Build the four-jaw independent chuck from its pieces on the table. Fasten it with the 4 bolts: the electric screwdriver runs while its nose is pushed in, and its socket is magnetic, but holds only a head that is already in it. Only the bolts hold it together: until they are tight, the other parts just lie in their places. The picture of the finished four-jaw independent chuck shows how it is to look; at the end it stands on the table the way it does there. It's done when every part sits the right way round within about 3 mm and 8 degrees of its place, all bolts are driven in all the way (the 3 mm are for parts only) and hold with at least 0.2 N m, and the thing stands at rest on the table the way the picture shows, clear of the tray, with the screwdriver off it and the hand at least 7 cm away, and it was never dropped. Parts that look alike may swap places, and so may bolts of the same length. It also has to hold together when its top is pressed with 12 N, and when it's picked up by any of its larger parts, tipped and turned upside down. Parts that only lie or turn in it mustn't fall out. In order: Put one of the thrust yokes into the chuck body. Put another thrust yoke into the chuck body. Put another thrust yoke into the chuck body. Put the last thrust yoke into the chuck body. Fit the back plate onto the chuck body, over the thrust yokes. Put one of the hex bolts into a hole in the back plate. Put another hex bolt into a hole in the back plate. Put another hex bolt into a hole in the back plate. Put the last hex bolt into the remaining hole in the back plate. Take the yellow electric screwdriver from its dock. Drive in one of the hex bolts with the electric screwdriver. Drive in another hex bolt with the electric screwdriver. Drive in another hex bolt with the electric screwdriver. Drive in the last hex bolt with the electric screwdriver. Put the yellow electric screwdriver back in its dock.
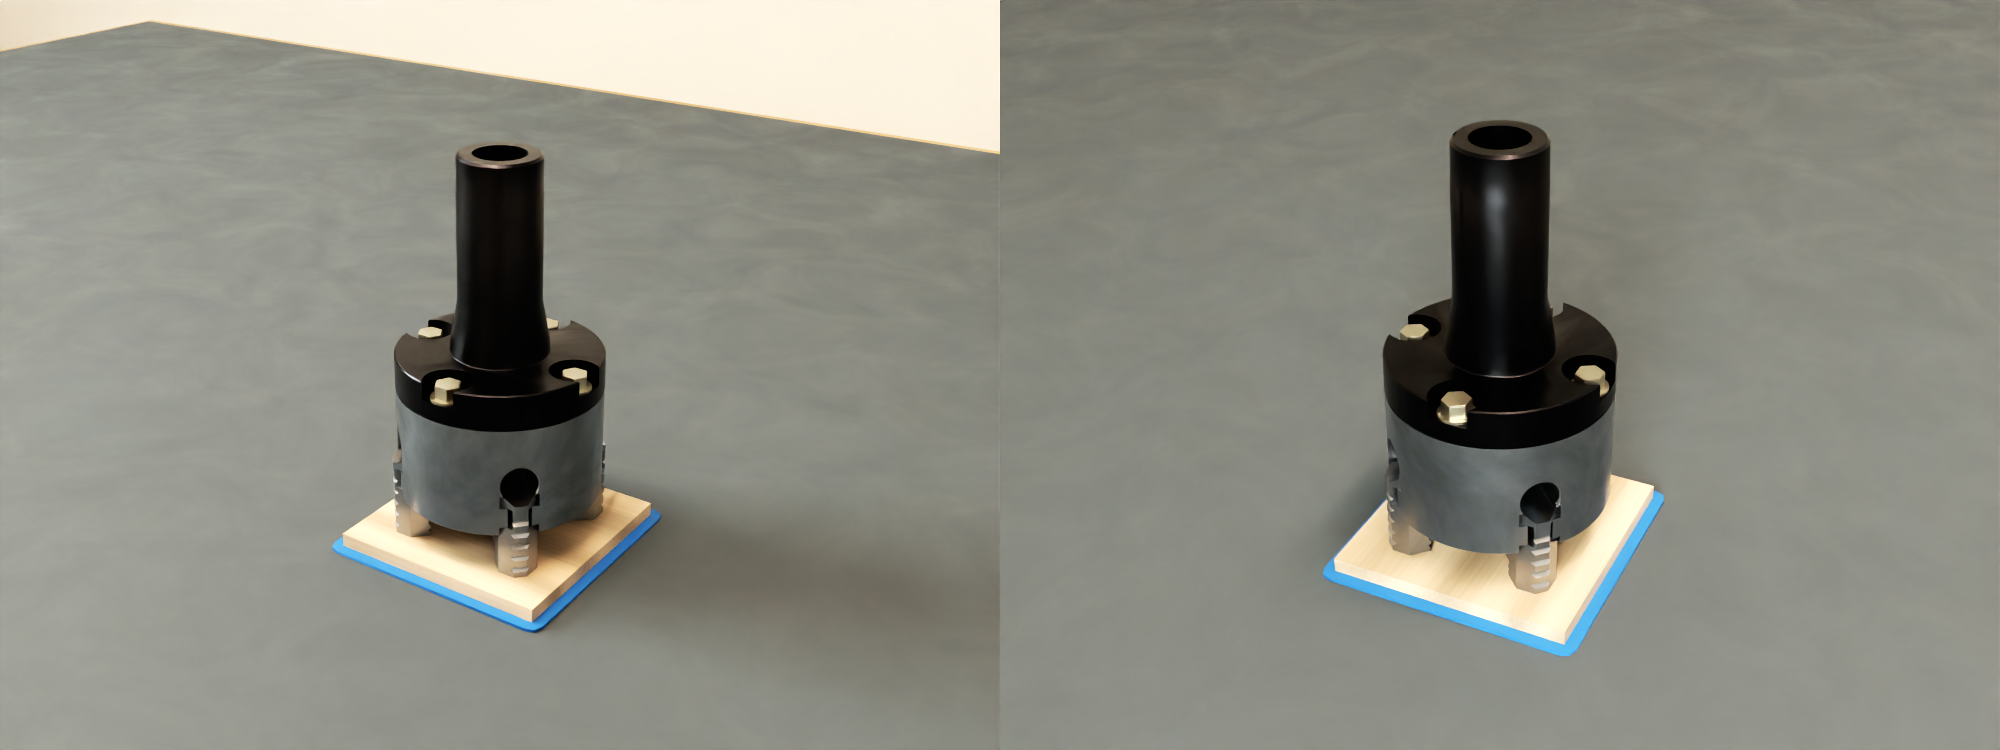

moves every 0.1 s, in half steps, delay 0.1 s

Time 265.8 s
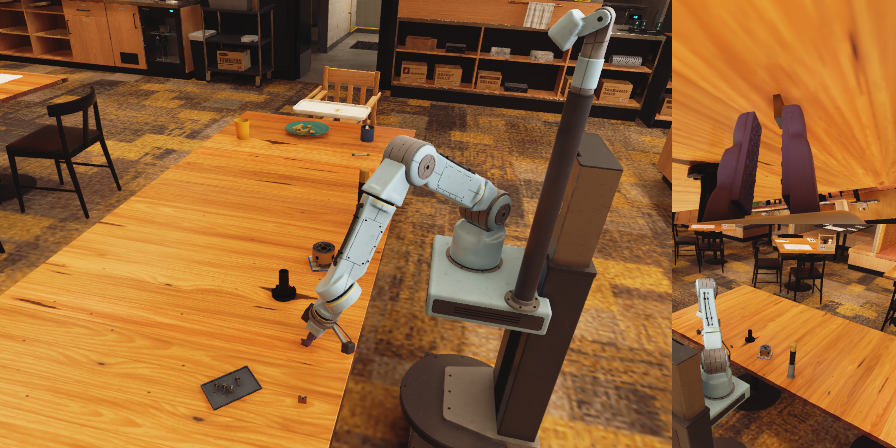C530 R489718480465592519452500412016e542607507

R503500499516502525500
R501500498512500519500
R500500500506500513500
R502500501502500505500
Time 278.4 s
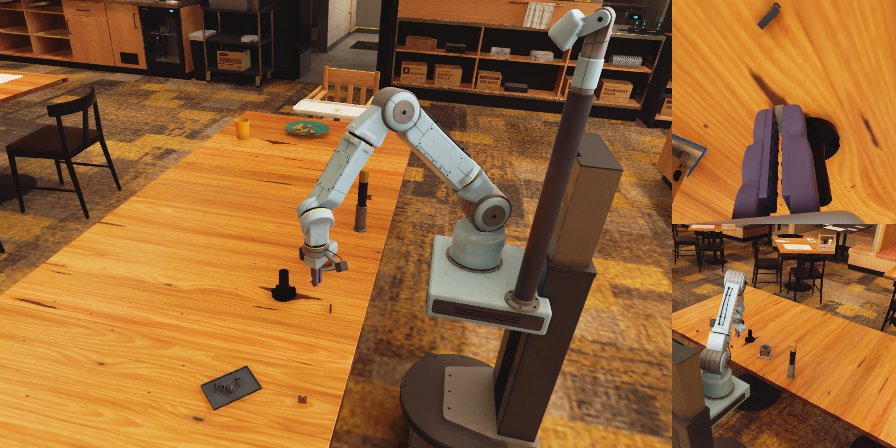C530 R492703524507600496449501414004e536591549

R512482596480502467500
R512480594480502467500
R512480596478502466500
R510482595480502467500
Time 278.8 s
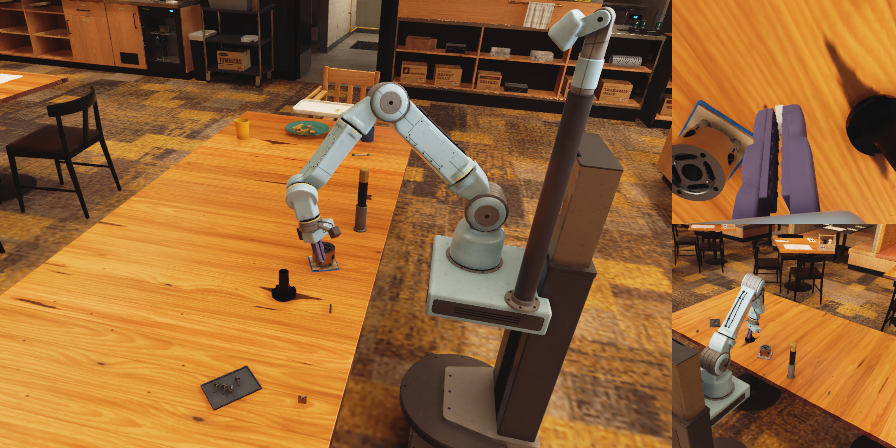C530 R495698545531593481447500415004e534593572

R510482595480502467500
R509482591480502467500
R507486586479502469500
R507494575481502470500
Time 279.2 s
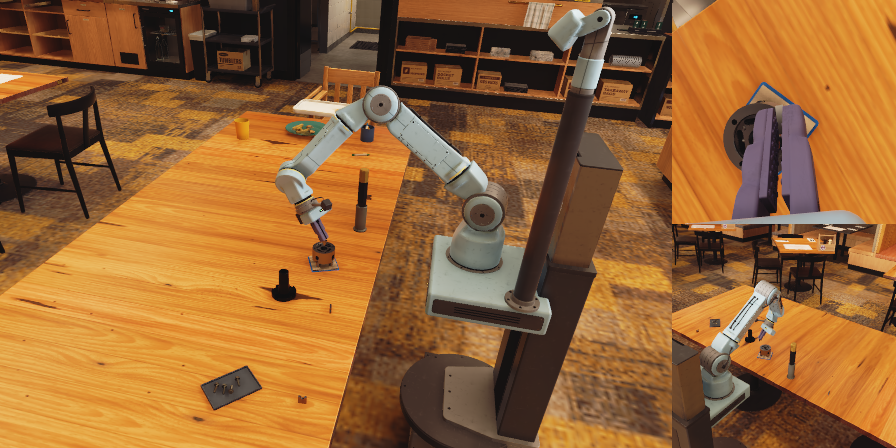C530 R497694566552579467446500416004e532600589

R508506558483500472500
R507520534486500476500
R505528515490500481500
R505528504492500486500
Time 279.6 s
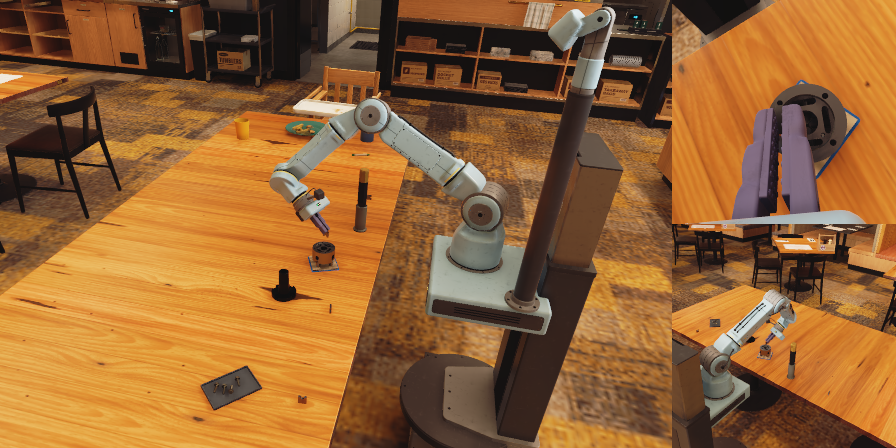C530 R498696577565562457445500416004e528611599

R504520500495502492500
R503512499
hold
hold
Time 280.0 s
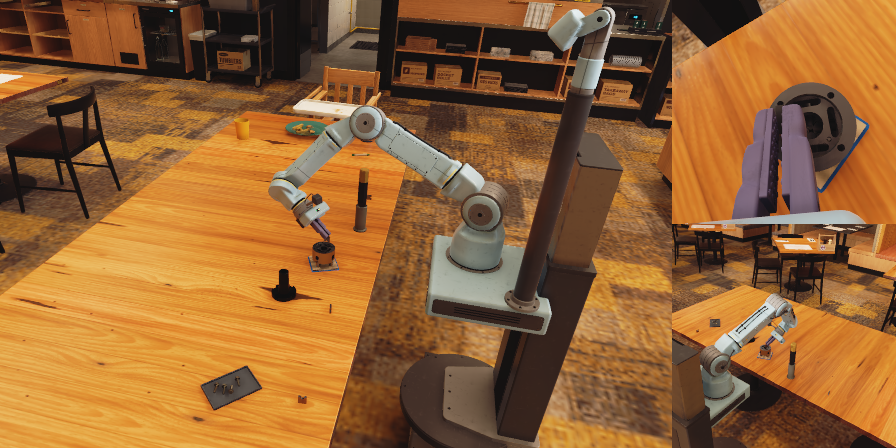C530 R499700577568557455444500417004e525617601

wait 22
R500504500
R501508503
R501510503
R501508503
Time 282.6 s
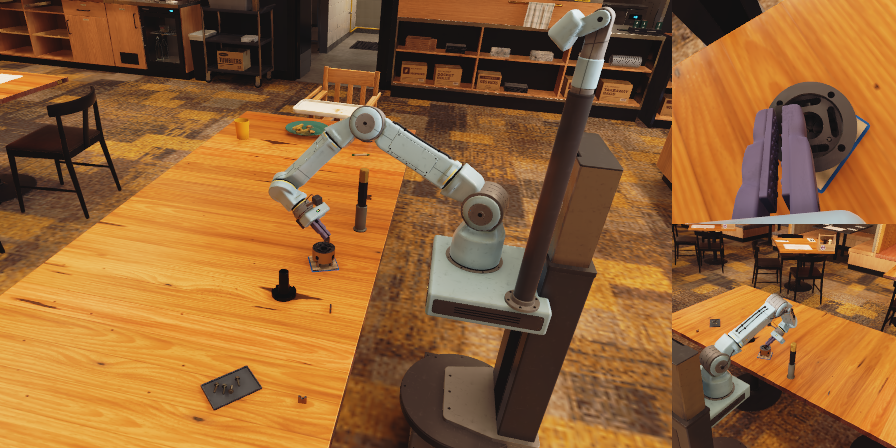C530 R499701577568558455445500417004e525618601

R502508501
R502510501
R500510500
R499508502
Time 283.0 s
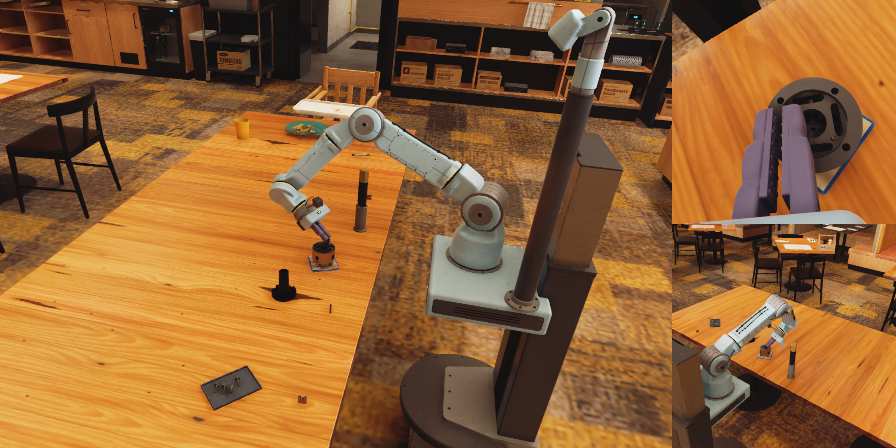C530 R499703577568558455444500417004e525619601

R500506500
R500506500
hold
R499502502
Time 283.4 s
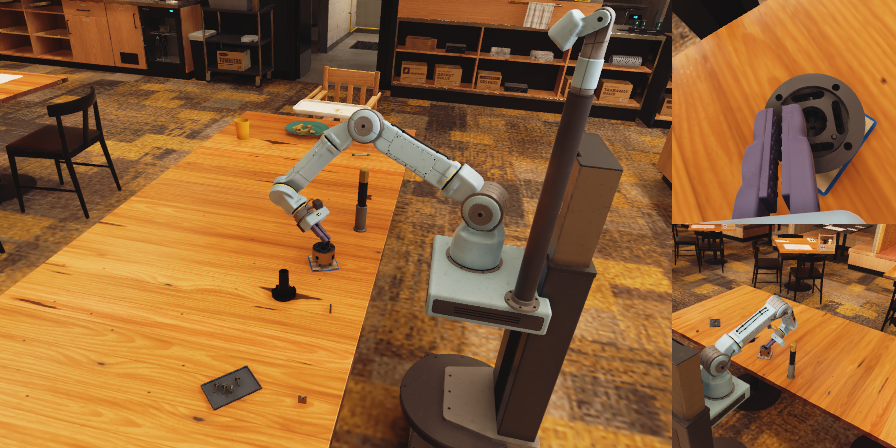C530 R499704577568558455444500417004e524620601

R499502502
R498504499
R498504499
R500506500
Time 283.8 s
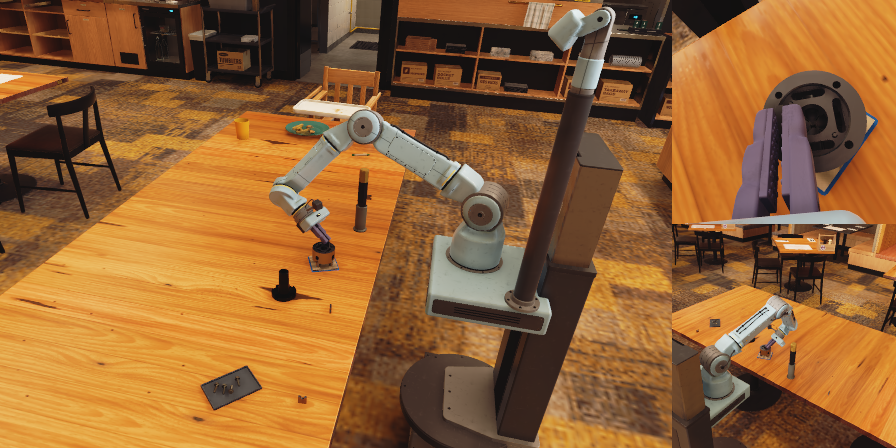C530 R499705577568558455444500417004e524620601

R500506500
R500504500
R500502500
hold
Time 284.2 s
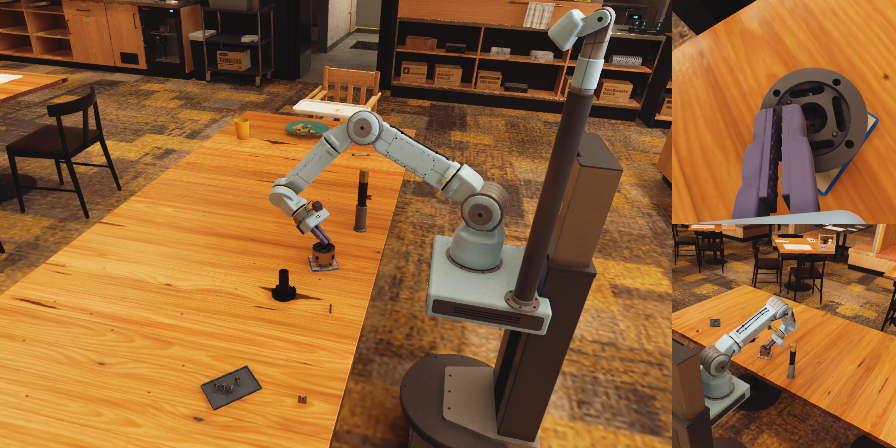C530 R499706577568558455445500417004e524621601

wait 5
R500500500501500498514
R500500500501500498510
R500500500500500500500
hold
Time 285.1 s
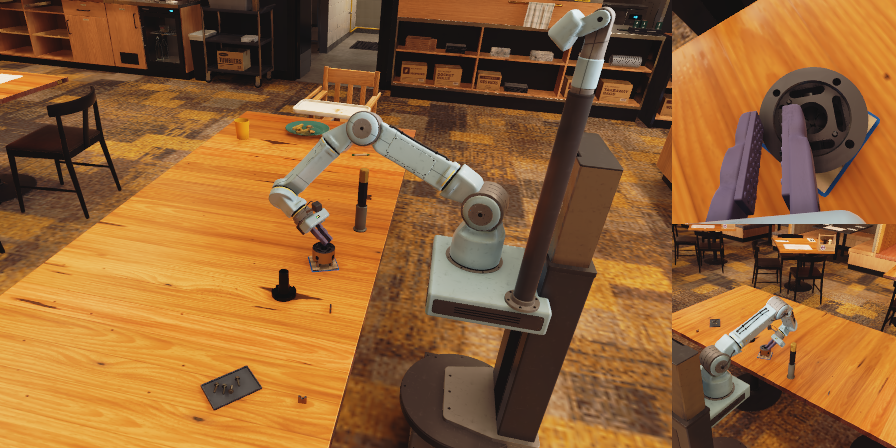C530 R499706577569557455445501417021e524621601

hold
hold
hold
R497500497
R496500494
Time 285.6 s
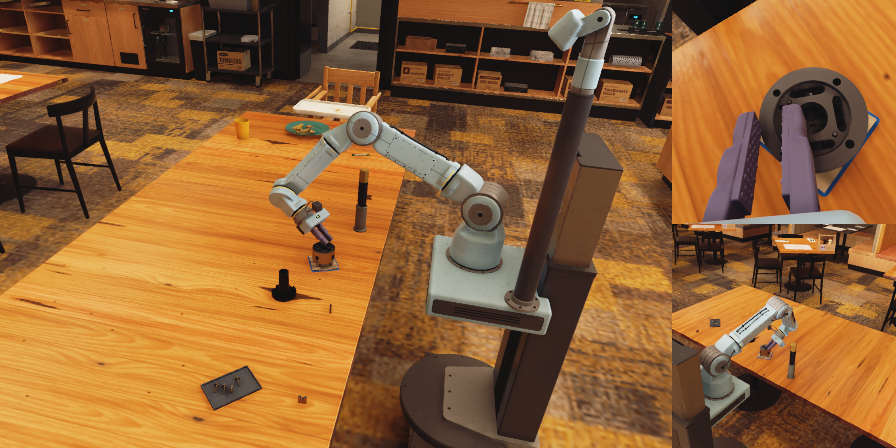C530 R499706577568557455444501417016e524621601

R496500494
R499498497
hold
hold
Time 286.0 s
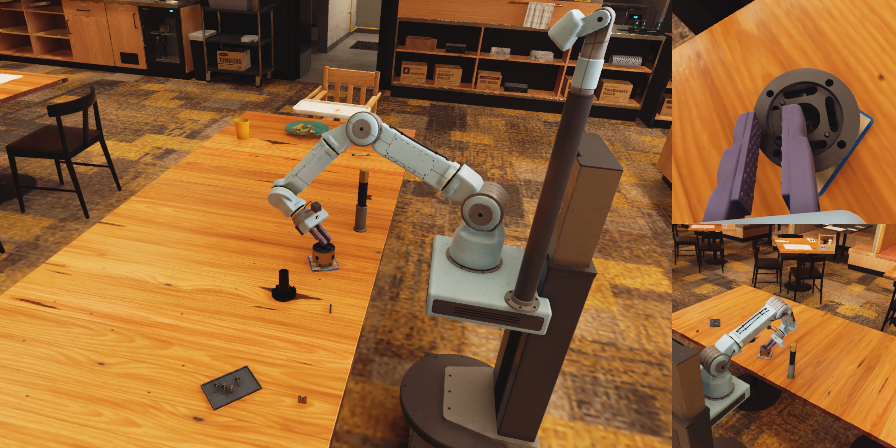C530 R498706576568557455445501417016e523621601

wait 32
R500500500500500500506
R503500499
R508502501
R514502503
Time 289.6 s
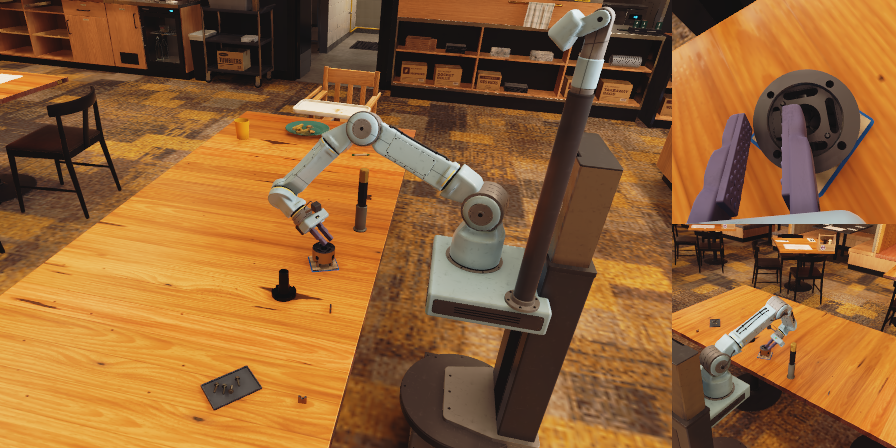C530 R498706576568557455445501417023e523621601

R516500504
R510502502
R504504501
R500506500
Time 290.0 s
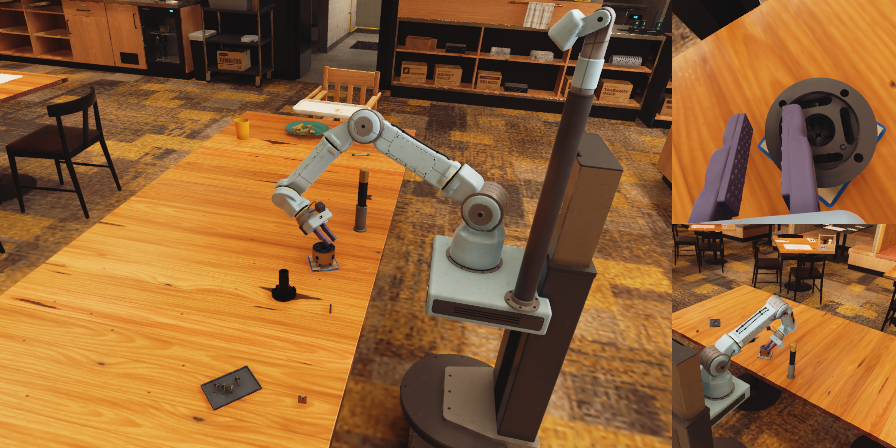C530 R501706577568557455444500417022e524620602

R500506500
hold
R500504500
R500506500
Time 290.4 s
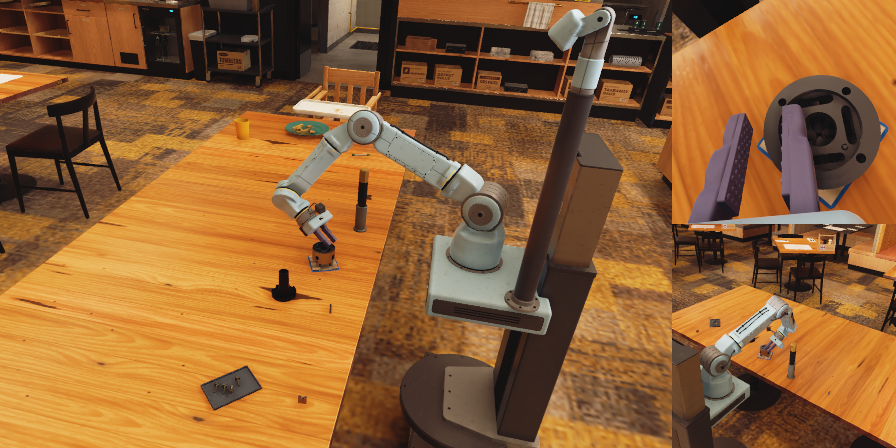C530 R501707577568557455444501417022e524620602

R500508500
hold
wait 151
R500506500
R499500502501502503500e505496508
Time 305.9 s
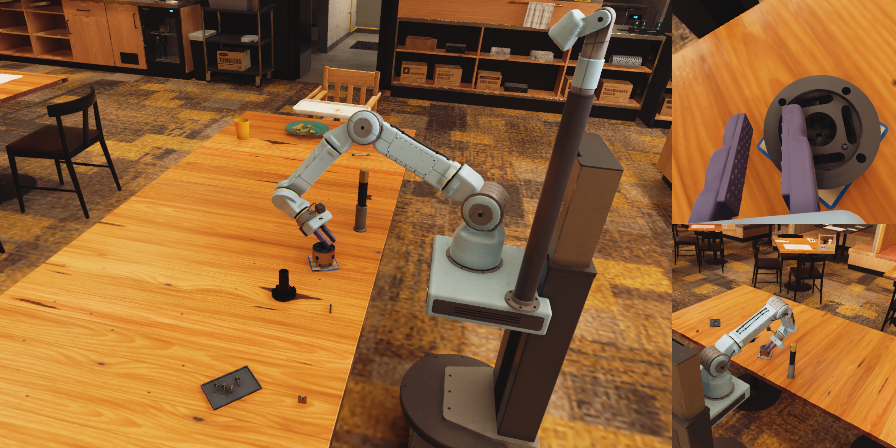C530 R501707577568557454444500417022e524621602

R496490505503506503500
R492476510503512503500
R486466516504518506494
R478464524504524506500
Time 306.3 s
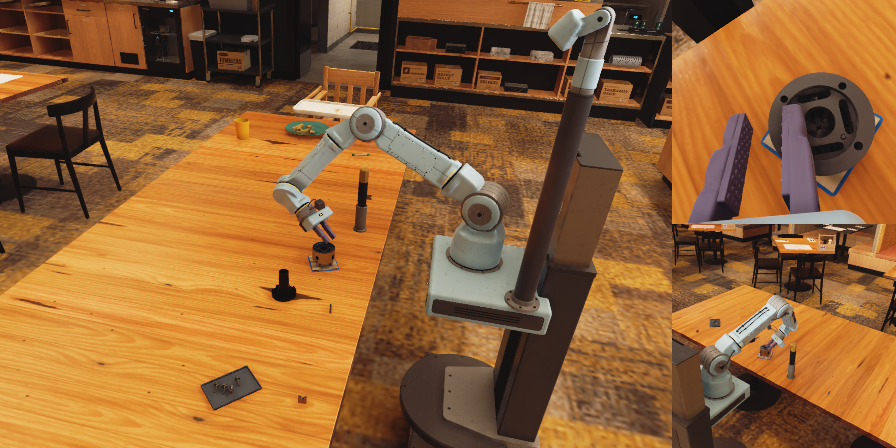C530 R500704578564559451439500421022e526618603

R471466532503530503500
R465468543501534503504
R463474548501536503500
R461478548502536501500
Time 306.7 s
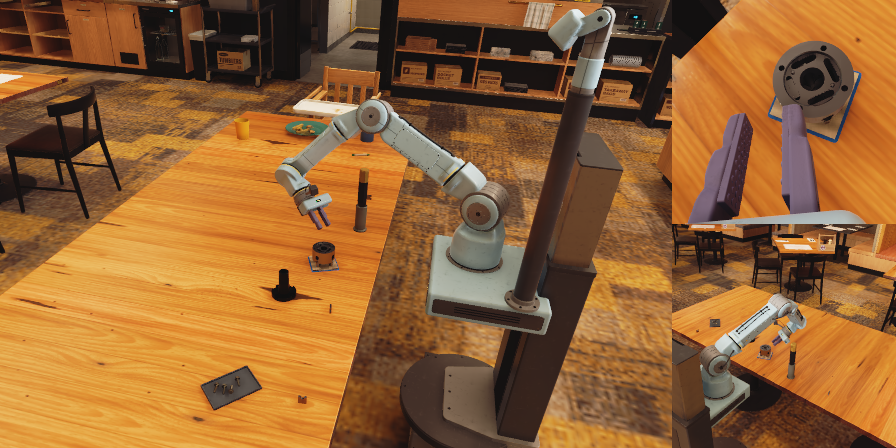C530 R493696586549562439422500437022e531614607

R464480546502536501500
R463478548502538501500
R463476548502538501500
R461476548504538501500
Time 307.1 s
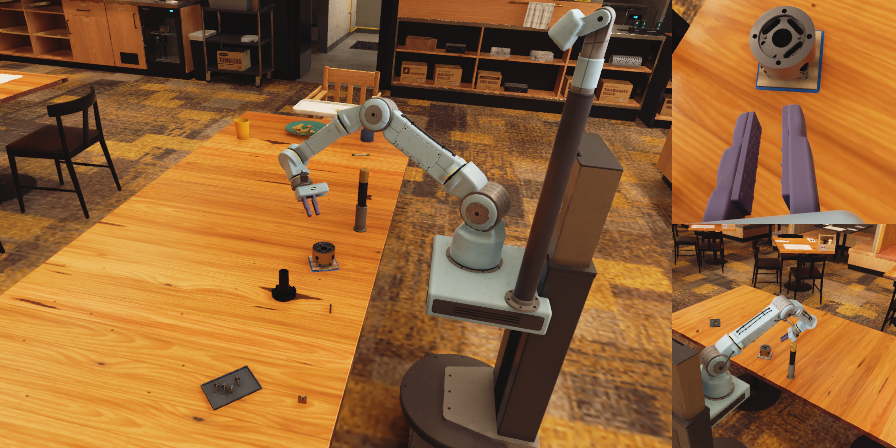C530 R485691597531563429408501461016e534614613

R464478546504536501500
R470480547504534501500
R478484547506534502500
R486486550508536501500
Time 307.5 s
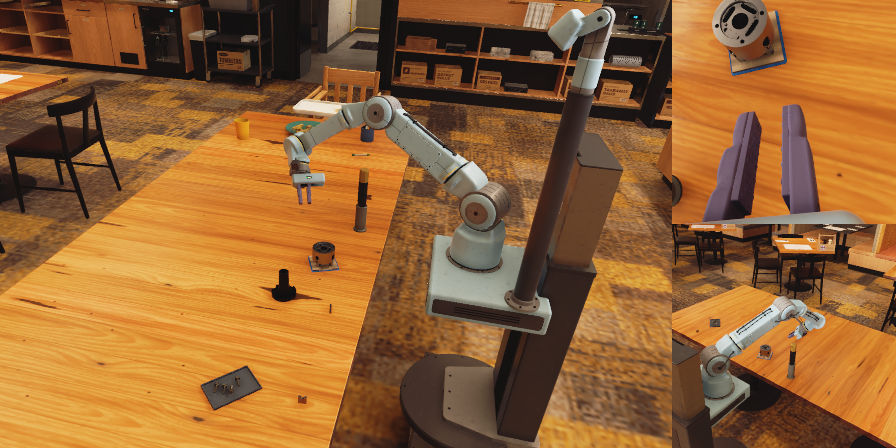C530 R477687607510566425401501487016e537613616

R497492550513534500500
R507498551515532499500
R515500552518532498500
R515500552518532498500
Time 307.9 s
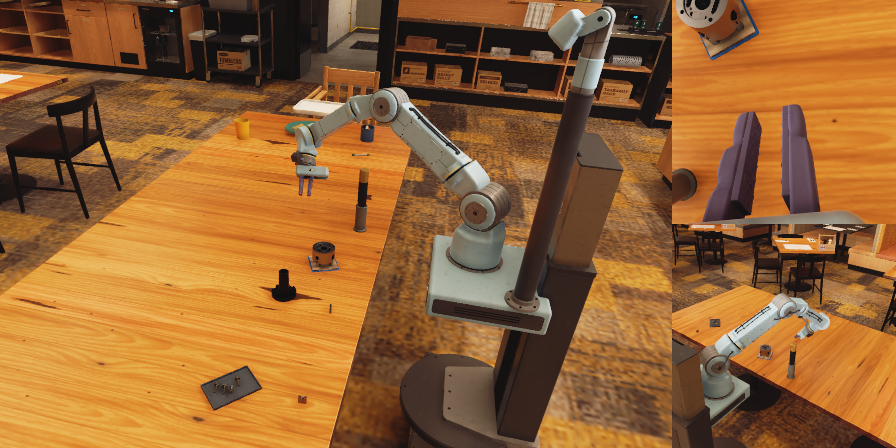C530 R477685618492573432401501513016e541608617

R515500552518532496500
R516502555519532494500
R514500554517530494500
R514502554515530493500
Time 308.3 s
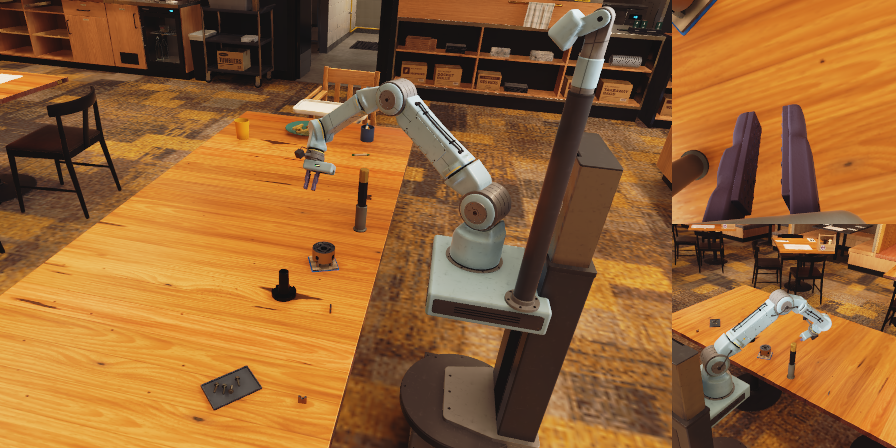C530 R480685630479582447407501537016e546601615

R516502555516532491500
R517500553516532491500
R517498551517530489500e507488492
R517498553515530488500
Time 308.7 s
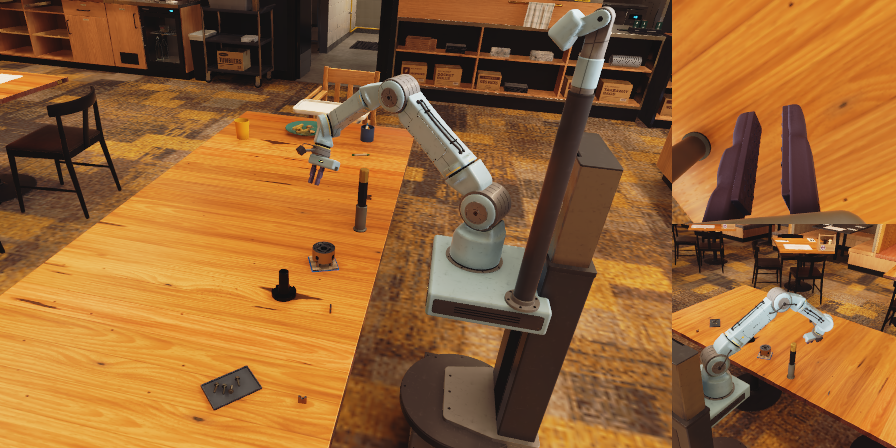C530 R484685642474589463419501558016e547598613

R517500551515530488500
R518504545516530487500
R522506538514530484500
R529510532515528482500
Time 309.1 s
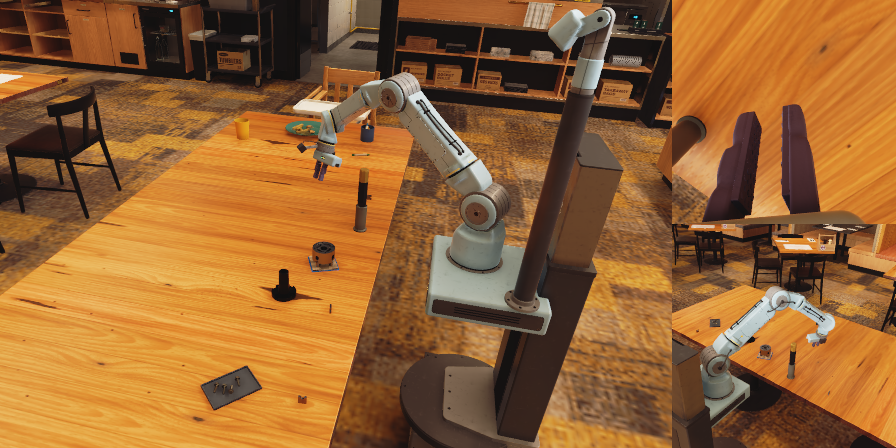C530 R488686653477595479434501575016e547597611

R532512523514524480500
R536514518515524478500
R539516516515526476500
R539514515513524475500
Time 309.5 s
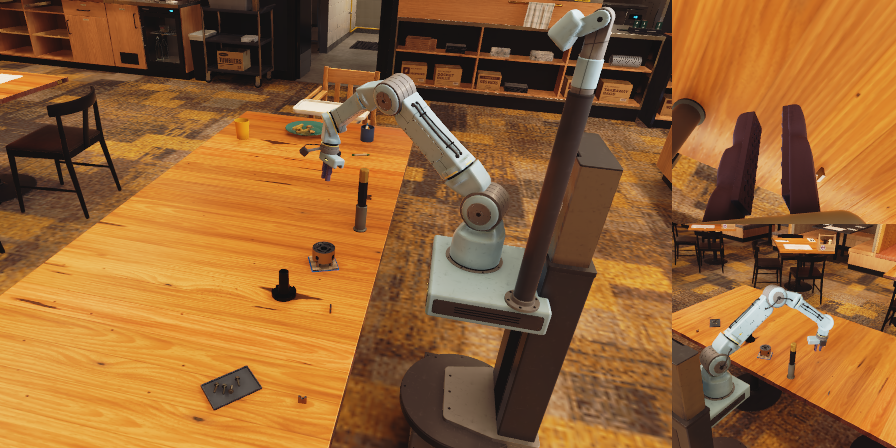C530 R495689658489599493450501587016e543597606

R540514513512524474500
R538514512509524476500
R536512513509524476500
R535514515510524474500
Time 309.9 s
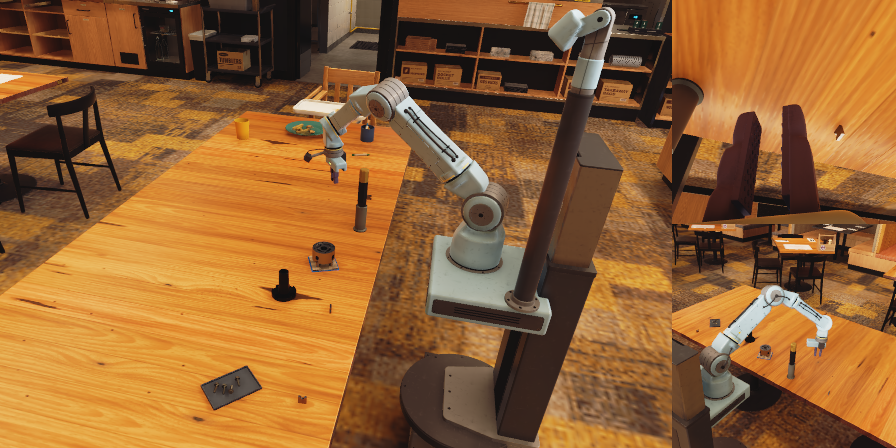C530 R504692661508600502467501595016e538599600

R538514514508524473500
R538514514505524474500
R538514514503524474500
R539516515501524473500
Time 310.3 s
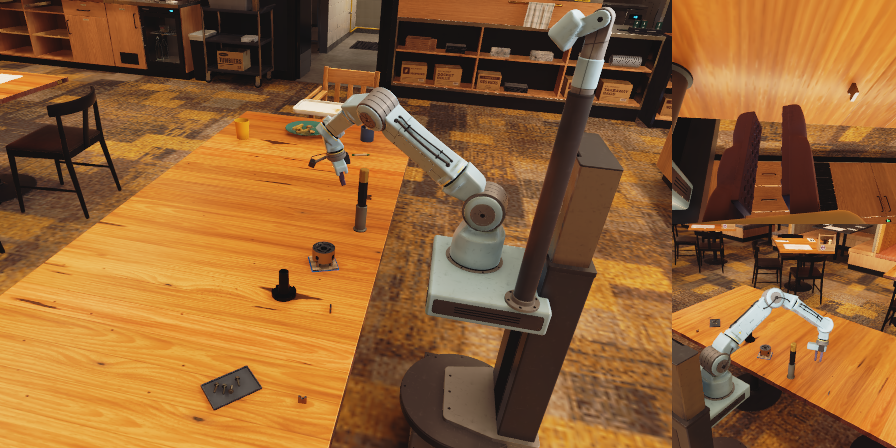C530 R512695665528596504486500599016e531606598

R539516515501524473500
R539514515501524473500
R536514513501522475500
R531512509499518478500
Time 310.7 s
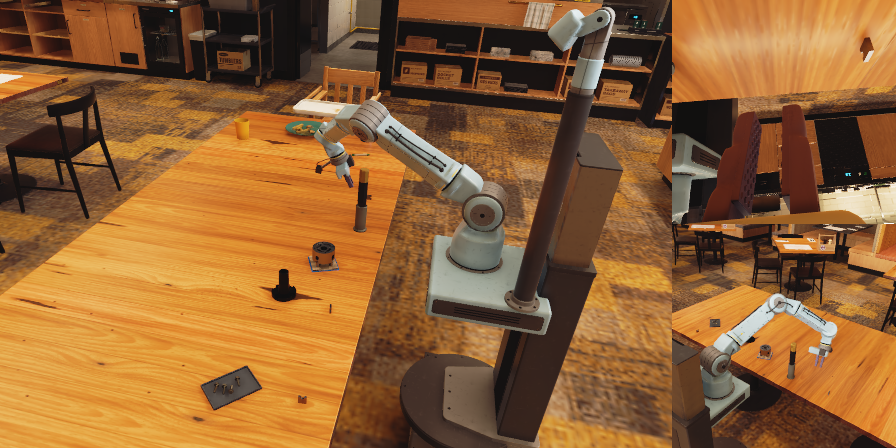C530 R521698668547588498504500600016e526615601

R525508507498516482500
R515504506498510489500
R508502503498506493500
R504502501
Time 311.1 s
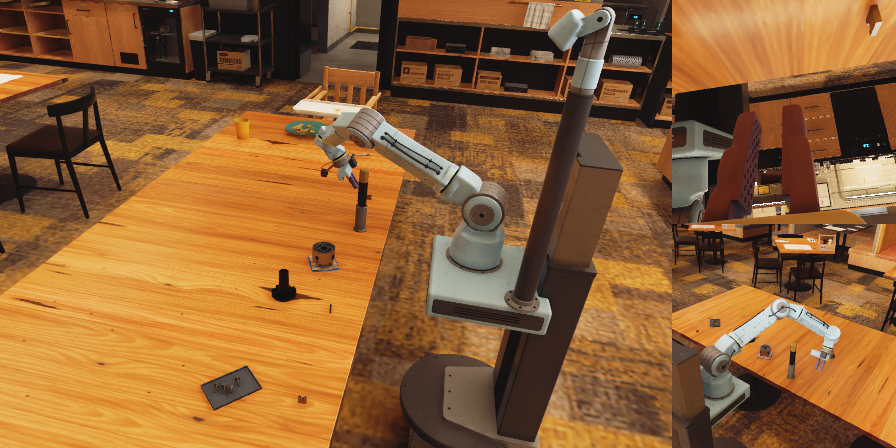C530 R525699669556582492514500599016e525622605

hold
hold
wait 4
R500494500
R500480500e500478500
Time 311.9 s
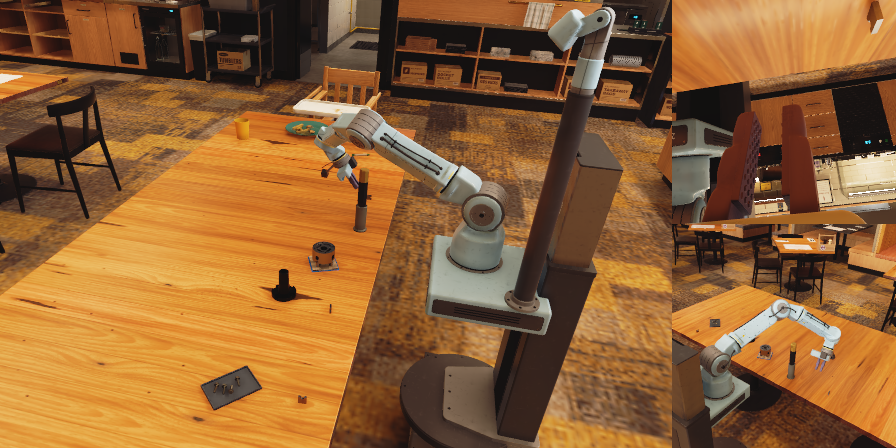C530 R525699670557582491515500599016e525623605

R500464500e500460500
R500452500e500448500
R500448500e498446499
R500440500e498440499
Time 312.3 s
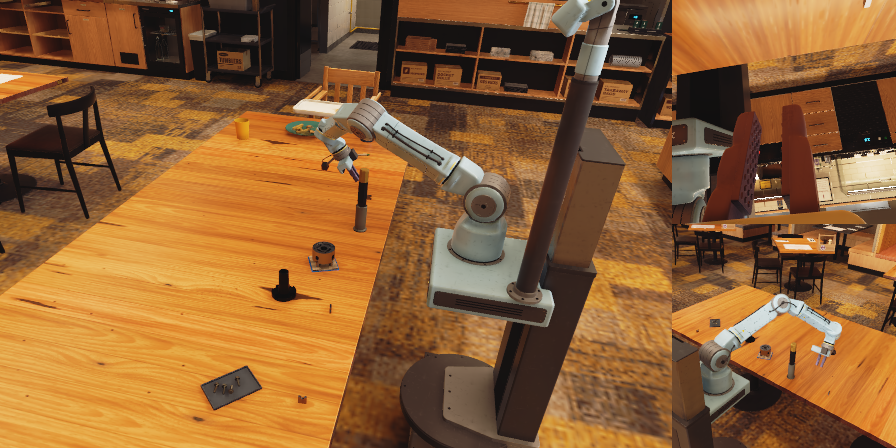C530 R525691669557582491515500599016e525616605

R500440500e496438500
R500448500e496442500
R499456502e493448502
R500470500e491462501
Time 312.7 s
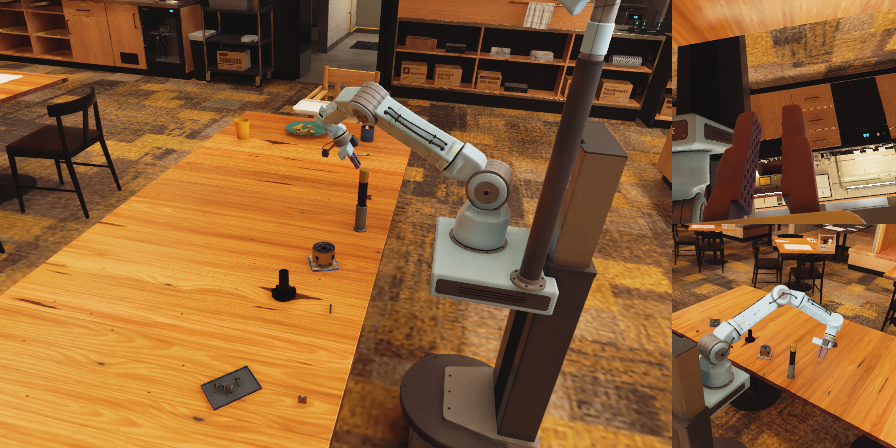C530 R525678669557582491515500599016e526604605

R500484500
R500496500
hold
hold
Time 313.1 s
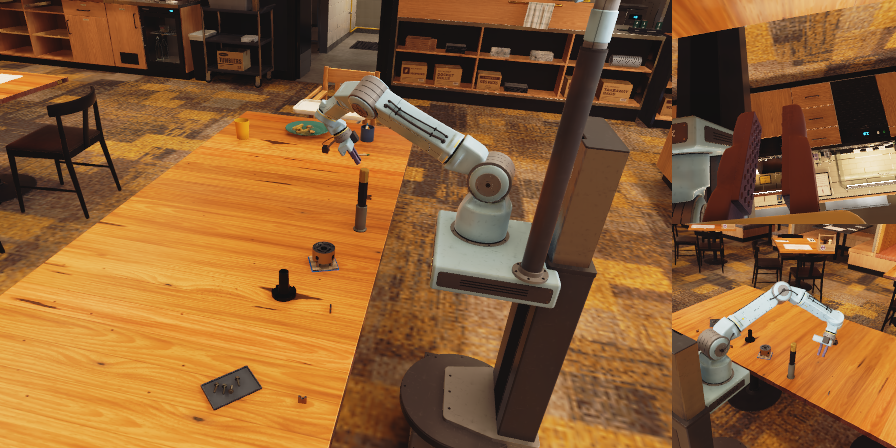C530 R525675669557582491515500599016e525600605

hold
hold
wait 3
B500493500
B500479500
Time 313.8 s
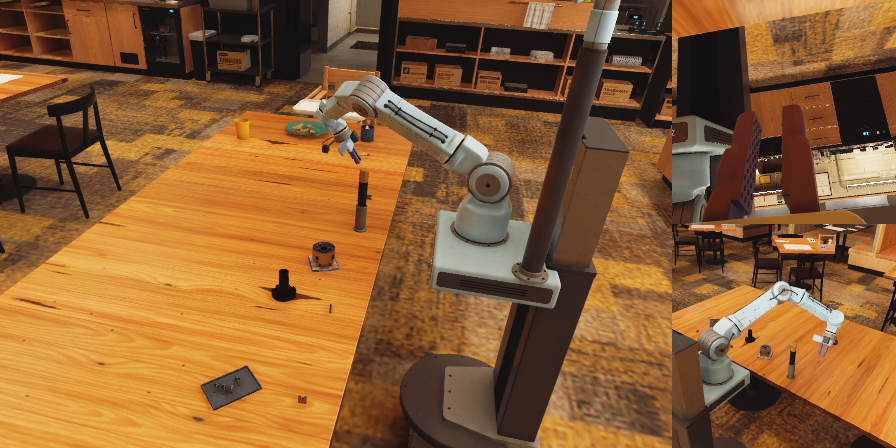C530 R525675670557582491515500599016e525599605

B500465500
B499457500
B499457500
B500466500
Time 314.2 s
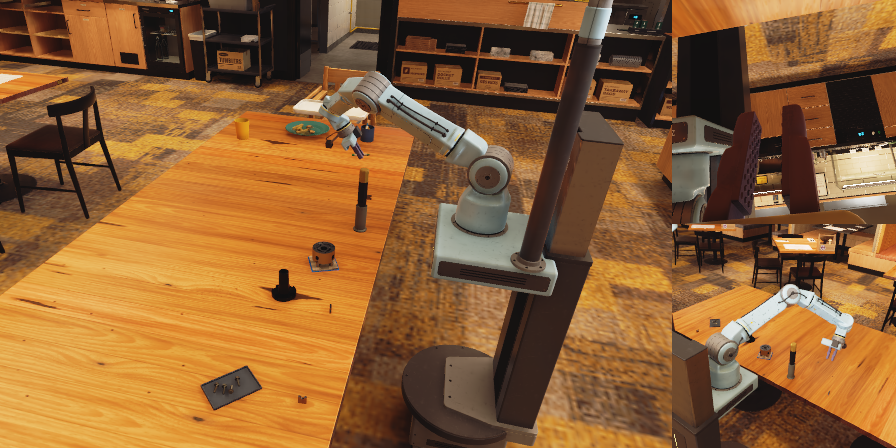C530 R529675685557582491515500599016e528599618

B500481500
hold
hold
hold
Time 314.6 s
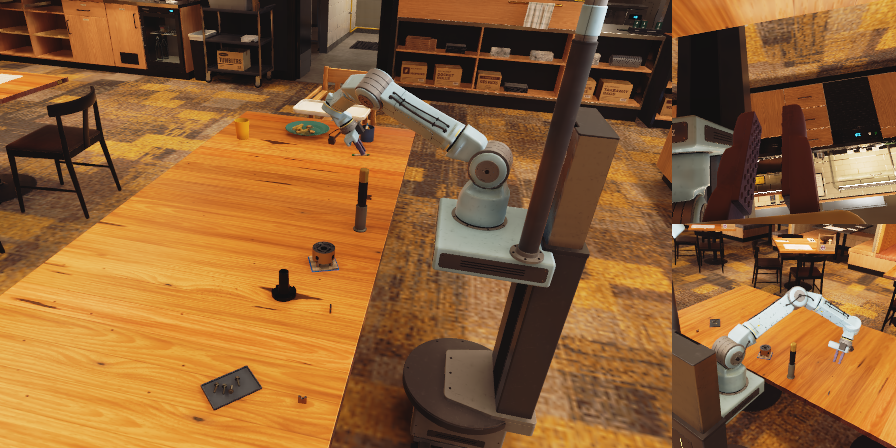C530 R531675692557582491515500599016e531599628

hold
hold
hold
hold
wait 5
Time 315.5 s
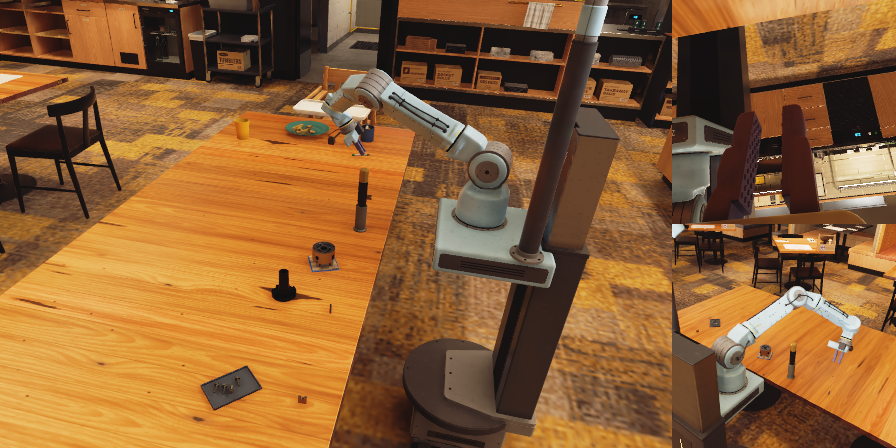C530 R531675691557582491515500599016e531599627

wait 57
R500506500
R500516500
R500534500
R499552502
R499570502
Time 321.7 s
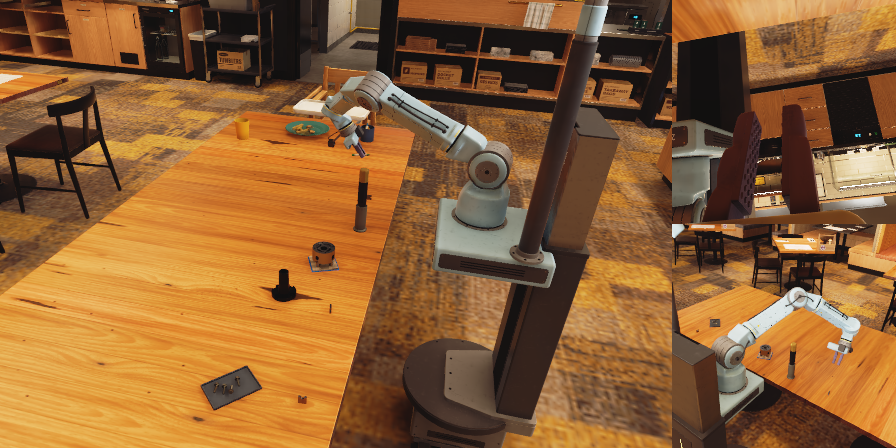C530 R531679691557582491515500599016e530602628

R499588502
R502594501
R504592500
R506578500
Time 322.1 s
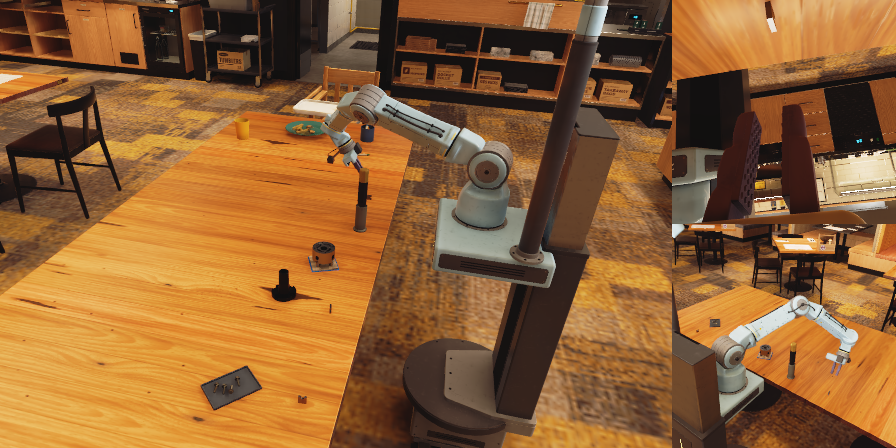C530 R531697692557582491515500599016e527614631

R510568502
R510554502
R509538499
R508526496
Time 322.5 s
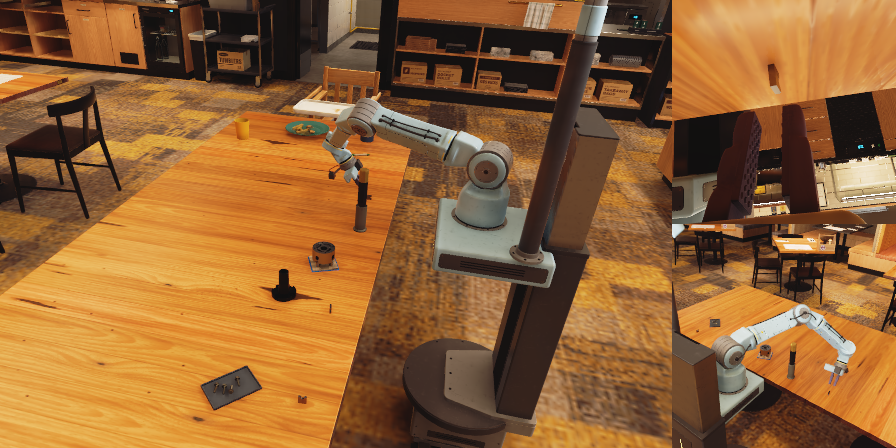C530 R533712692557582491515500599016e526624633

R505514498
R503508499
hold
hold
